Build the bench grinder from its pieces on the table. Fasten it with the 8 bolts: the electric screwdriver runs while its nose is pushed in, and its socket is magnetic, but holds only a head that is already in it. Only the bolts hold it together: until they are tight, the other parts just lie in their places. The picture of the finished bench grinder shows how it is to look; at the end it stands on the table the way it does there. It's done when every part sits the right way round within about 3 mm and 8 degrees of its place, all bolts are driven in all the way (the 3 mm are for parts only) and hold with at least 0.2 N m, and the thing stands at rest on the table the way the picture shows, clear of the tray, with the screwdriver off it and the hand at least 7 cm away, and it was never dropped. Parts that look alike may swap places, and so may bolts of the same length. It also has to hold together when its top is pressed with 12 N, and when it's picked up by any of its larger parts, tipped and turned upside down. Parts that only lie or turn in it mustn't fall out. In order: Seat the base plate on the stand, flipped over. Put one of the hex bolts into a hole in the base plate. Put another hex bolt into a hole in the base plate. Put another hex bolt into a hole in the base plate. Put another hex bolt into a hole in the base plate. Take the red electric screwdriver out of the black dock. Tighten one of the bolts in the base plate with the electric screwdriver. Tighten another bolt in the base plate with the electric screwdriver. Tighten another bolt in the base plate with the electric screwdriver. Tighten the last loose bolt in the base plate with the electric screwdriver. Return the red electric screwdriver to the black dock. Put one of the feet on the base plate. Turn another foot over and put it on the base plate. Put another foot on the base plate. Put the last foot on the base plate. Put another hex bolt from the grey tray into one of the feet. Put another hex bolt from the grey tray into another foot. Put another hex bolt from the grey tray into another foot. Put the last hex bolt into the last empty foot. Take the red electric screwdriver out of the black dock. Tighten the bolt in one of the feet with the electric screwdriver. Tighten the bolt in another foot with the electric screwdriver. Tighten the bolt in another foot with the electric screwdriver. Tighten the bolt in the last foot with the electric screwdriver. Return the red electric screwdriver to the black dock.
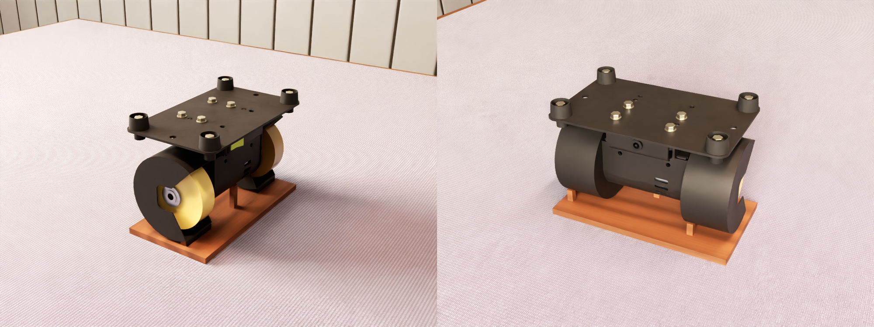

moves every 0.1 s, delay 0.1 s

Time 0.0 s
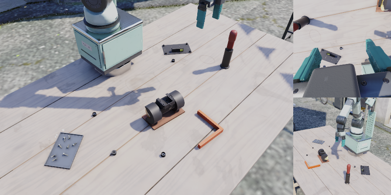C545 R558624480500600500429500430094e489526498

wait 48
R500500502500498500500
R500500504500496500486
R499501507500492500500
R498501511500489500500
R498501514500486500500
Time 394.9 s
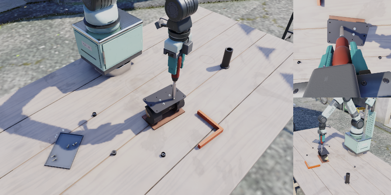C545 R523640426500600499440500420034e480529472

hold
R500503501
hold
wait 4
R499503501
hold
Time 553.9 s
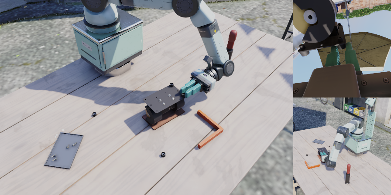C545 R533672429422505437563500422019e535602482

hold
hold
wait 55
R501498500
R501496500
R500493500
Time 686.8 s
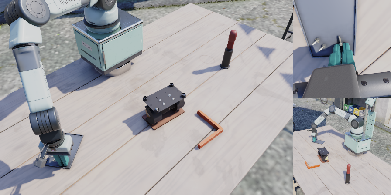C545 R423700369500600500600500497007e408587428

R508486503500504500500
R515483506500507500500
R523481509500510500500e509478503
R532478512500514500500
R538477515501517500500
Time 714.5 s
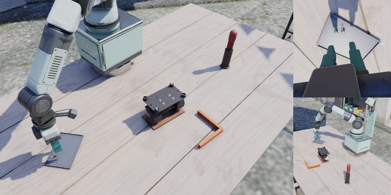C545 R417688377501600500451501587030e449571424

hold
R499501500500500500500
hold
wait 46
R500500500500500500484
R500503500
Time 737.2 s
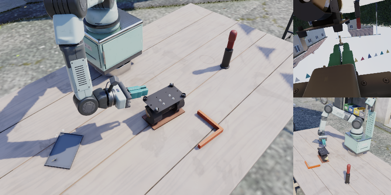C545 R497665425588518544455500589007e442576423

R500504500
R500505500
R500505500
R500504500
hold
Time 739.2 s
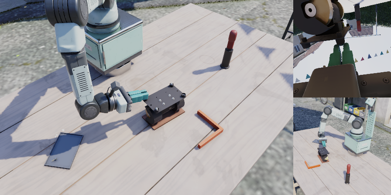C545 R497670425588518544455500589007e442581421

hold
hold
hold
hold
hold
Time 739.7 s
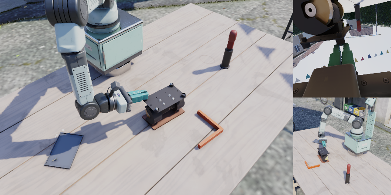C545 R497670425588518544455500589007e442581421

R499501500
hold
R499502499
hold
R500501499
hold
R501502500
hold
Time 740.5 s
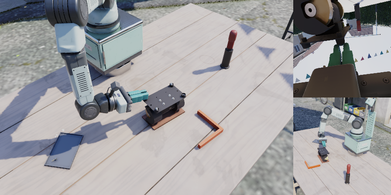C545 R497670425588518545455500589007e442581421

R500501501
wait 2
R499501500
hold
R499502499
hold
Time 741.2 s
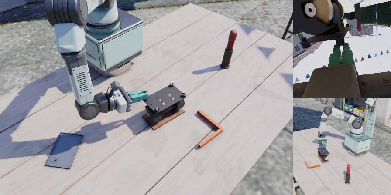C545 R497670426588518544455500589007e442581421

R500501500
hold
hold
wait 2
Re491502500
hold
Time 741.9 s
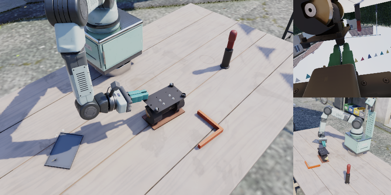C545 R497670426588518544455500589007e440581421

hold
R500501500500500500514
R500501500500500500506
hold
hold
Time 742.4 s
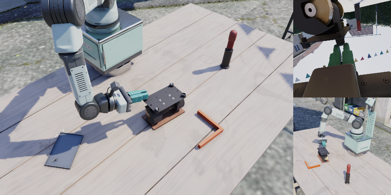C545 R497670426588518544455500589013e439582421

hold
hold
R500499500
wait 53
R500499500
R500497500
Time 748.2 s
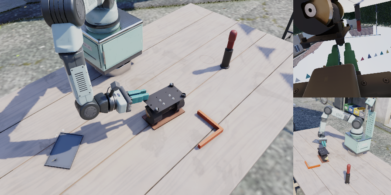C545 R497670426588518544455500589013e439581421

R500494500
R499493499500500501500
R497492497499500502500
R493493493498500504517
R488495488497499507500
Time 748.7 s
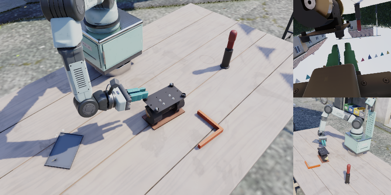C545 R496667424587521544455500589013e440576423

R483498484495499510500
R478502479493498513500
R473505475492498515500
R469507474492498516500
R468508475492498517500
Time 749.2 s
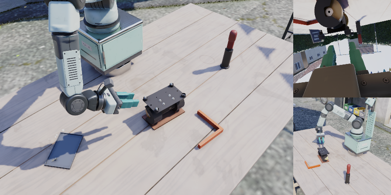C545 R484668413578546542452500588030e442569426

R466509474491498518500
R466510475491499517500
R466510476491499516500
R468510477491498515500
R468510478491498515500
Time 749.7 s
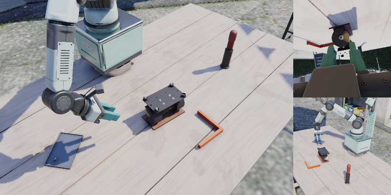C545 R466673399559573534450500586030e445565427

R466511478491498515500
R465510479492498515500
R464511480492499515500
R464512481491499514500
R463513481491498514500
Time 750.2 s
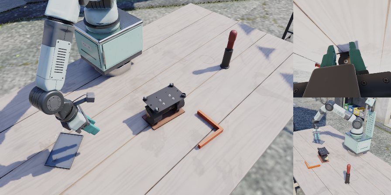C545 R447679388536591522447500585030e447566427

R460513480491498515500
R459514480490498516500
R460514482490498515500
R464513484491499514500
R468511486493499512500
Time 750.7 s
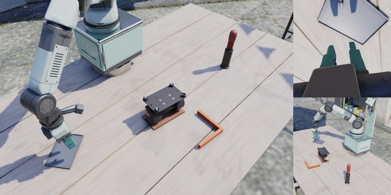C545 R426686377510599506444500583030e448570425

R475509489494499509500
R483506494496499506500
R490504497498500504500
R496502498499500502500
R498501499
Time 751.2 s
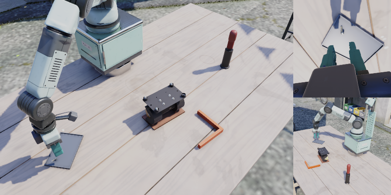C545 R418689374500600500443500582030e448573424

hold
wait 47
R500501500500500500484
R500505501
R499511501
R499518501
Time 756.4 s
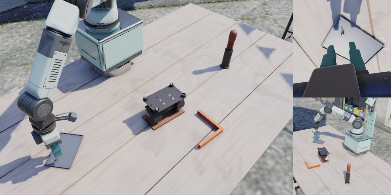C545 R418690374500600500443500582017e447574423

R499522501
R499521501
R500517501
R501510500
R500506500
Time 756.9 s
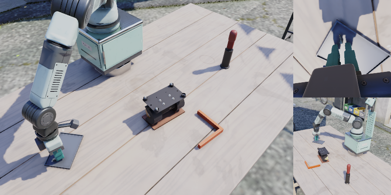C545 R418700374500600500443500582014e446581421

R500503499
hold
R500500500
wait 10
R500500500500500500486
hold
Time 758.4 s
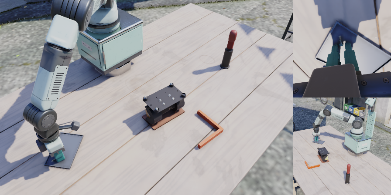C545 R418701374500600500443500582014e446581421

hold
hold
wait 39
R500499500
R500497500
R500495500
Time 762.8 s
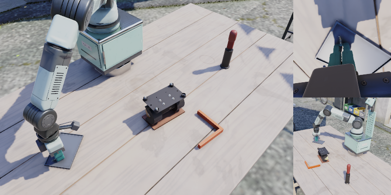C545 R418701374500600500443500582007e446581421

R501493500
R505489501500500499500
R510485502501499498500
R519482503503498496500
R529479504504497495500
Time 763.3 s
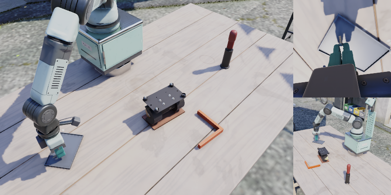C545 R422694375503600502442500582007e447576423

R538476506505496493500
R545475509507495491500
R548477511508495491500e517486507
R551477512508495490500
R551478514508495490500
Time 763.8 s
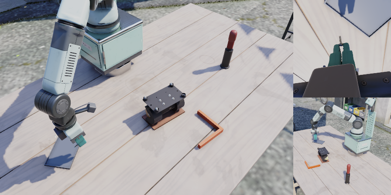C545 R446682380517598514436500577007e455567427

R551479515508495490500
R551480517509494490500
R551481518509494490500
R552482520510494490500
R551485522510494491500
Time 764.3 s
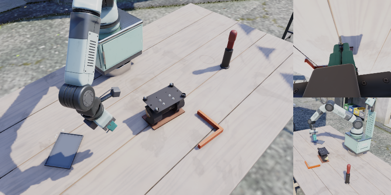C545 R473671390531590532428500569007e462562430

R552486524510494490500
R551487525510494490500
R549490526511495491500
R549492528511494491500
R546494528511494491500
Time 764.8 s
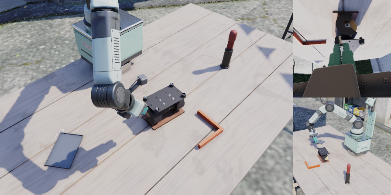C545 R499665404540576552421500561007e469563431

R546494529511494491500
R545496531512494492500
R547499533512494492500
R543501532512494492500
R537503530511495493500
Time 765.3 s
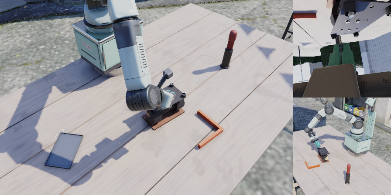C545 R524663421542556571414499551007e477570430

R531504527509496494500
R526504523508496495500
R517502514506498496500
R509501508503499498500
R505500504
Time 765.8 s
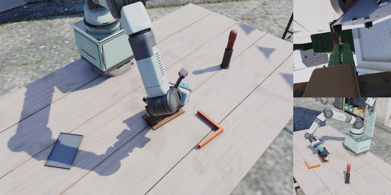C545 R535665432542543580411500546007e482577429

hold
R500500500501500500500
R500500500
R500501500500500500500
hold
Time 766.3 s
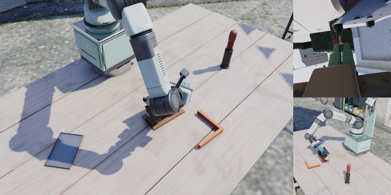C545 R536665432542542580411500546007e483578429

hold
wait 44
R500500500502500499500
R499500499505500497500
R498501498509500495500
R498502497513500493500
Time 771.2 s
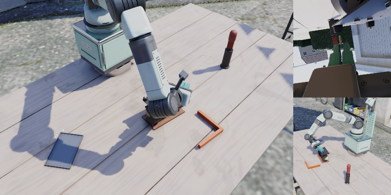C545 R535665432543535583411500546007e482582427

R498503497513500493500
R499502498510500494500
R499501498506500497500
R500501499503500499500
hold
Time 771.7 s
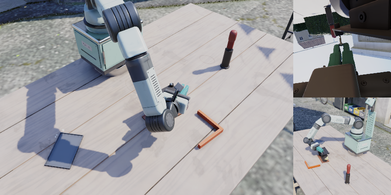C545 R535666431545518587411499546007e479593424

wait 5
R500501500
R500503500
R500503500
R500502500
R500502500
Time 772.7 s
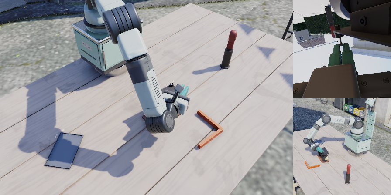C545 R535667431545518587411500546007e479594424

R500502500
R500502500
R500502500
R500503500
R500503500
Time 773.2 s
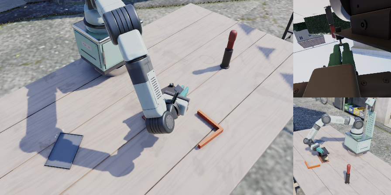C545 R535668431545518587411500546007e480595424

R500503500
R500502500
R500502500
R500502500
R500502500
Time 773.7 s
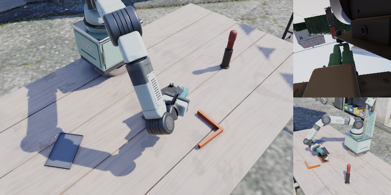C545 R535670431545518587411499546007e480596423

R500503500
hold
hold
hold
hold
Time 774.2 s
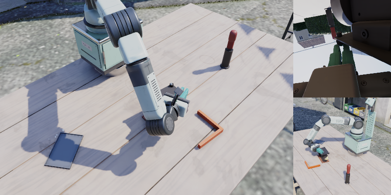C545 R535670431545518587411500546007e480597423

hold
hold
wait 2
R500501499
R500501498
hold
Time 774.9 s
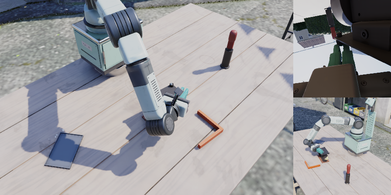C545 R535670431545518588411499546007e480598423

R500502499
hold
R501501500
R500501500
hold
R499502500
hold
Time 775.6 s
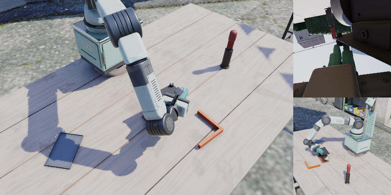C545 R535670431545518588411500546007e480597423

R499501499
hold
R500501498
R500502498
R500502499
hold
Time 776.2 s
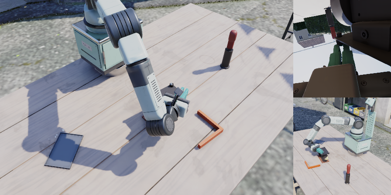C545 R535670431545517588411499546007e480598423

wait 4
Re496500499
hold
hold
R500501499499500500515
R500501499499500500506
